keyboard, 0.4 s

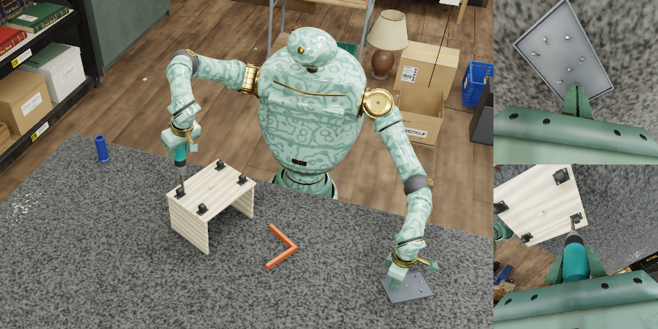R -194 994 1166, -17 97 19, -76 0 -65, 37. L 488 1312 923, 0 100 0, -54 0 -84, 2. Base. Camera 2087, 1 66 75, 100 -2 0

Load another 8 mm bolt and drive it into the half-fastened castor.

R> d1 f4 w1 x37 L> d1 r6 x1
